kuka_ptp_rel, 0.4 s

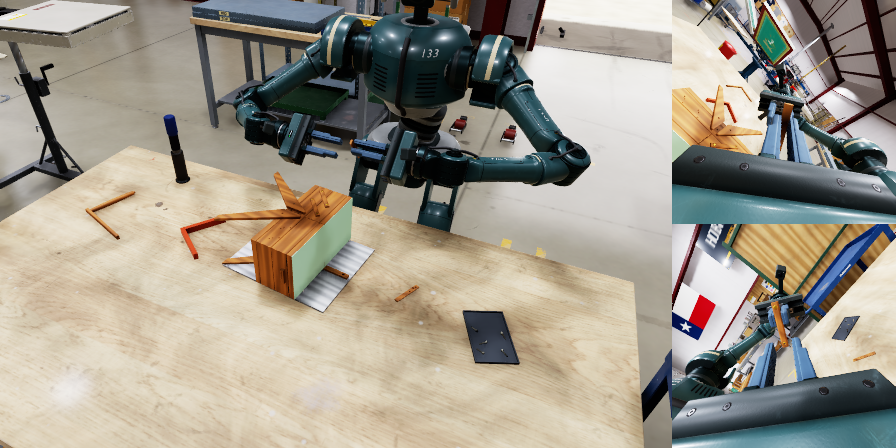R joints 42 46 -44 104 -41 50 -32, 444 -56 338, 0 100 0, 77 0 -64, 24. L joints 60 45 -64 102 -29 40 -37, 459 10 360, 1 -100 0, -77 0 64, 10. Torso joints 415. Base. Camera 1320 350 860, -72 -33 -61, -42 91 1

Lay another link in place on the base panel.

R: PTP_REL {A1 0.19, A2 -0.33, A3 -0.32, A4 0.14, A5 -0.37, A6 -0.44, A7 0.27}
L: GRIP(0.0)
